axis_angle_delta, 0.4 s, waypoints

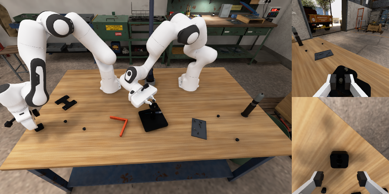R 458 -778 64, 0 -1 -100, -79 -62 0, 65. L 403 -23 166, 70 70 -15, 71 -71 -2, 15. Camera 991 -105 770, -72 5 -69, 6 100 1

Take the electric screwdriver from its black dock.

right position: 0.0 0.0 0.0
left position: -0.9 -0.8 1.6
